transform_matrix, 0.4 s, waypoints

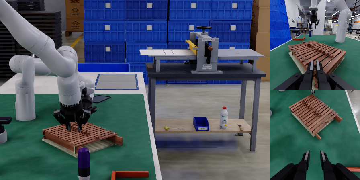R 389 -288 171, 0 50 -86, 100 0 0, 28. L 372 152 76, 0 -99 -17, -100 0 2, 6. Camera 585 -1731 669, 2 97 -24, 100 -2 0
right matrix: 0.000 1.000 0.000 0.389 0.864 0.000 0.503 -0.288 0.503 0.000 -0.864 0.171; gripper: 0.028
left matrix: 0.015 -1.000 -0.004 0.372 -0.171 0.002 -0.985 0.152 0.985 0.016 -0.171 0.076; gripper: 0.006

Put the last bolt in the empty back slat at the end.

right matrix: 0.000 1.000 0.000 0.390 0.864 0.000 0.503 -0.287 0.503 0.000 -0.864 0.171; gripper: 0.029
left matrix: 0.015 -1.000 -0.004 0.372 -0.170 0.002 -0.985 0.152 0.985 0.016 -0.170 0.070; gripper: 0.005
